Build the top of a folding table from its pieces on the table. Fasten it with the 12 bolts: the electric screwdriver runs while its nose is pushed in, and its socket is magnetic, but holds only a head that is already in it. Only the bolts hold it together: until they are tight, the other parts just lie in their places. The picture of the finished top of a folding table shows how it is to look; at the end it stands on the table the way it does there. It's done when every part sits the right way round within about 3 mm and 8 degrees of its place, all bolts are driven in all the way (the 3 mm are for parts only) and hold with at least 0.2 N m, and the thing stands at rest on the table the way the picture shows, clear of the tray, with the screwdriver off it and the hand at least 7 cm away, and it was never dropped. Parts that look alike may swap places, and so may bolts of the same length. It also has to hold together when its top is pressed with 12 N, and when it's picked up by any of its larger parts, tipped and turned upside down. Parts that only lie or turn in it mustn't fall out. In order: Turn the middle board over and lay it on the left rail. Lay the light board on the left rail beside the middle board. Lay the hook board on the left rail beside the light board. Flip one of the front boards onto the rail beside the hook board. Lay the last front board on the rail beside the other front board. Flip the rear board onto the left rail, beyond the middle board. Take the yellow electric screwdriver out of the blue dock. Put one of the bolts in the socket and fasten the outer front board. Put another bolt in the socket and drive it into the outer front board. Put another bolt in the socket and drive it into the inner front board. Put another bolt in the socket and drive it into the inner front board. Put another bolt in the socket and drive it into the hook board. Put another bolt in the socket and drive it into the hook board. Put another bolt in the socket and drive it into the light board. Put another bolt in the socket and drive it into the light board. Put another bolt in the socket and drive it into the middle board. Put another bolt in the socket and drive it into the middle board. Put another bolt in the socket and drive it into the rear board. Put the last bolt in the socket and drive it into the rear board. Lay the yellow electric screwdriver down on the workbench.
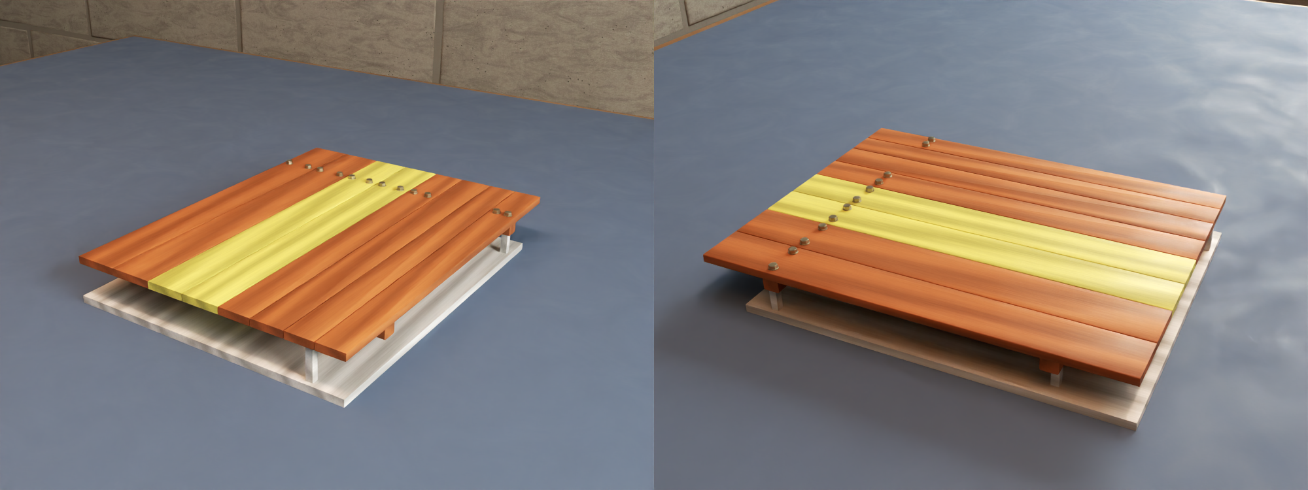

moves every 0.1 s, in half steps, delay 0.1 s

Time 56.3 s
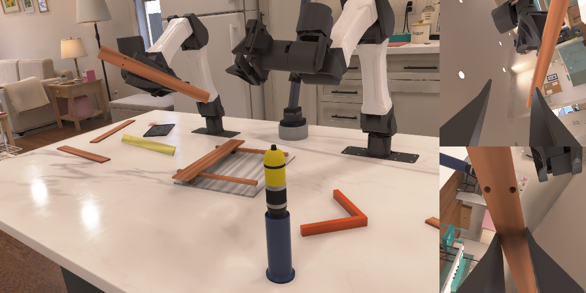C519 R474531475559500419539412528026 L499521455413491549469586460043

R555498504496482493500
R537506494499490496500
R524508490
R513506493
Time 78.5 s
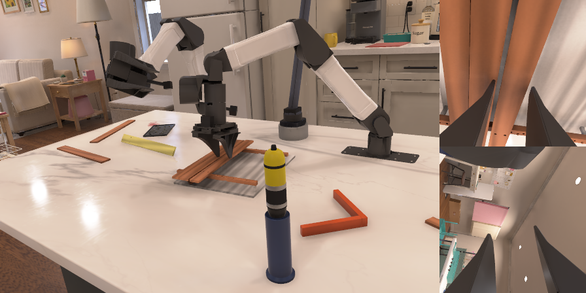C519 R456530487553492416536412530043 L498588494502599484585489449036

L496510507504500504500
L494510508508500511500
L490508510513500518500
L490504510516498521500
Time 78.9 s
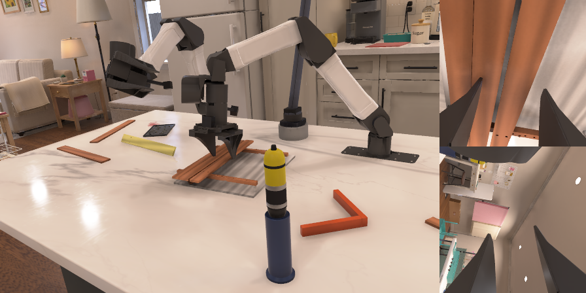C519 R456530487553492416536412530043 L498589494497599487586495449061

L489502508514498520500
L489500506508500514500
L487498504504500510500
L487498504
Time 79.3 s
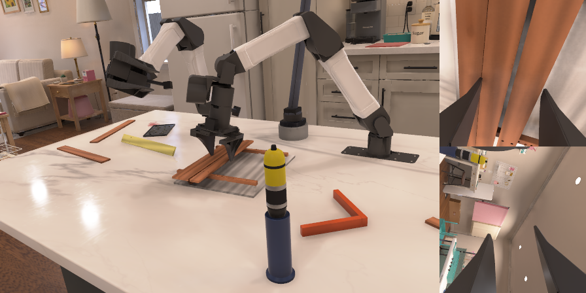C519 R456530487553492416536412530043 L496591496487599494586508449061

L489498503
L487496504
L487498507503500503500
L492502508
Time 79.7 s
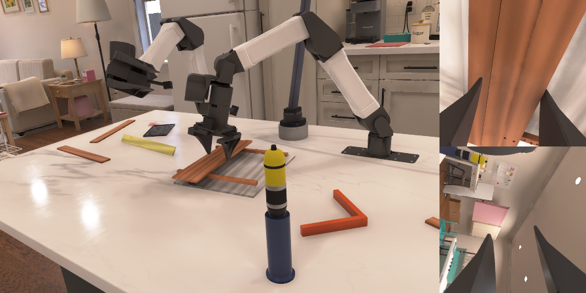C519 R456530487553492416536412530043 L494590497485599495586510450061

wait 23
L496500504501500501500
L501496501
L506488500500500500500
L507480501
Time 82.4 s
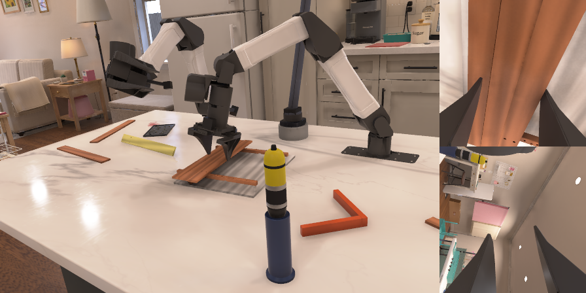C519 R456530487553492416536412530043 L494590496486599494586510450061

L506476503
L501476507
L500482514
L500488523
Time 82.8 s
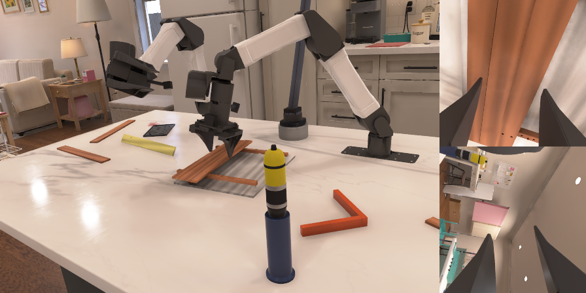C519 R456530487553492416536412530043 L496587497486599495586509450061

L501490533
L504492535
L507496535497500500500
L507498533
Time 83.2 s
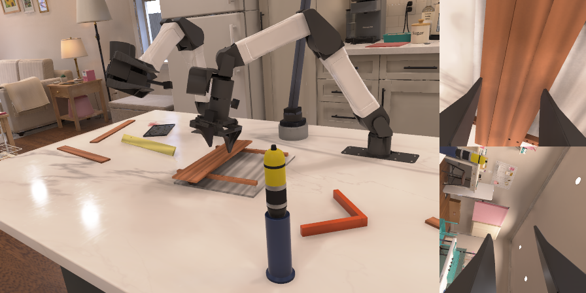C519 R456530487553492416536412530043 L496586503485599495586510449061

L504500527
L501504518
L503508508
L503510503499500499500
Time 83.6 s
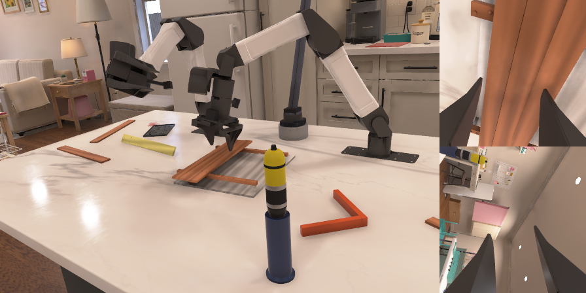C519 R456530487553492416536412530043 L497588508486599494586509449061

L503514500
L506516500497500497500
L506518500
L506520500
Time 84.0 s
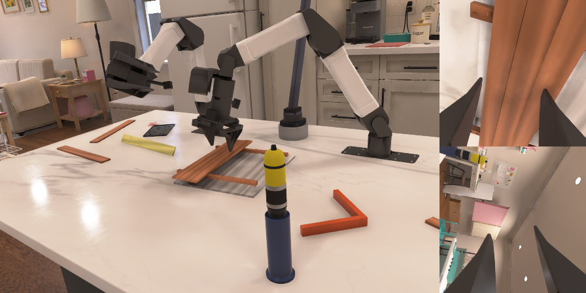C519 R456530487553492416536412530043 L497588508485599493586509449061

hold
L506520500
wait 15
L506520500
hold
hold
hold
L507520501499500493500
L511518503
L516518504500500492500
L520518506501500490500
L523518508501502490500
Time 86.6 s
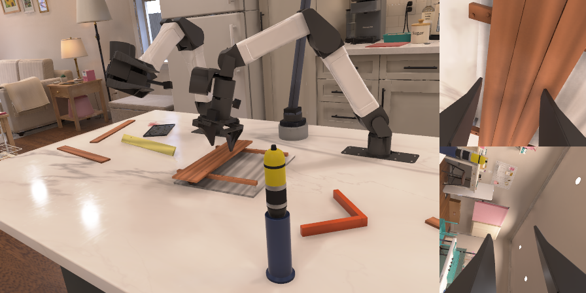C519 R456530487553492416536412530043 L497588508486599494586509449061

L524516510501502487500
L527516510
hold
L523516508501500490500
L517514506500500492500
L513514504499500493500
L513514504
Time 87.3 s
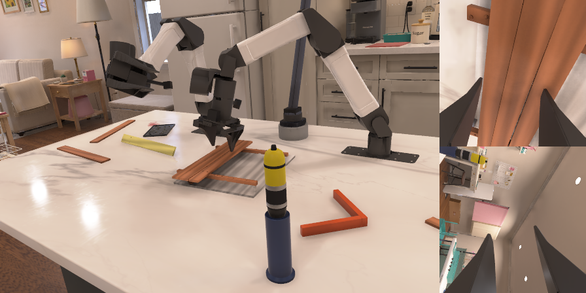C519 R456530487553492416536412530043 L497588508486599493586509449061

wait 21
L513514501
L514516497497500492500
L514518494
L514518492496500490500
L517518489494500492500
L517518486493500490500
L517518486
L517518486
L514516492496500493500
L511516497497500494500
L511516497499500493500
L510516493
hold
L508516497497500494500
hold
hold
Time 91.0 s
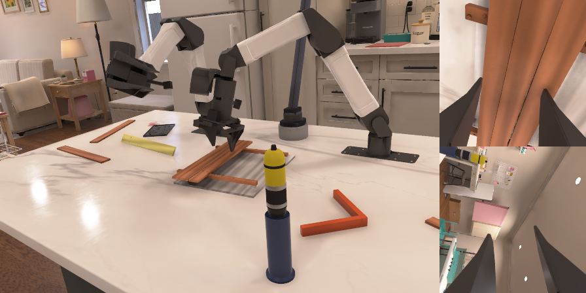C519 R456530487553492416536412530043 L498588507486599493586508449061

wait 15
L511516494
L513516490496500493500
L514518489494500492500
L516518487
L517518486493498490500
L520520483
L518520482493500487500
L520520483
L517520486496500490500
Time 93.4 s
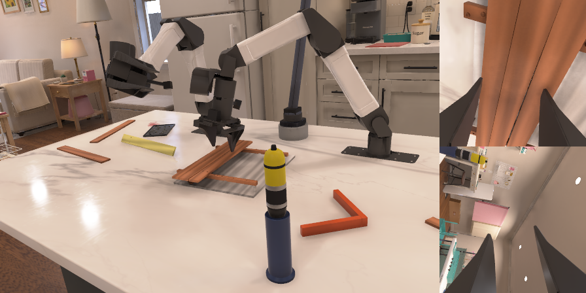C519 R456530487553492416536412530043 L498588506487599491586507450061

L513518493499500493500
L511518497499500493500
L511518497
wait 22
L511518494
L514518489496500493500
L516520487494500492500
L518520484
L520520483493500490500
L521520479493498487500
L523520477
hold
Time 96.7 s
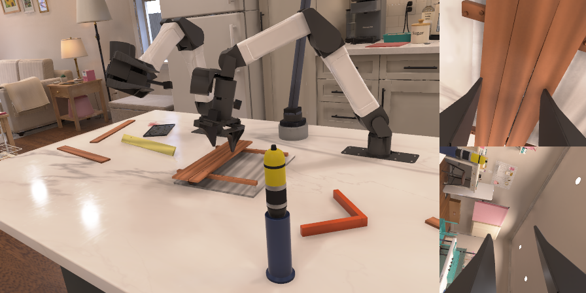C519 R456530487553492416536412530043 L498588506487599491586507450061

L520518483494500489500
L514516492497500492500
L510514496499500493500
L511516494
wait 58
L510514496
L508514497500500494500
L506512497500500497500
L501510504500502497500
L497504503501500499500
L496488499501500501500
L496474496
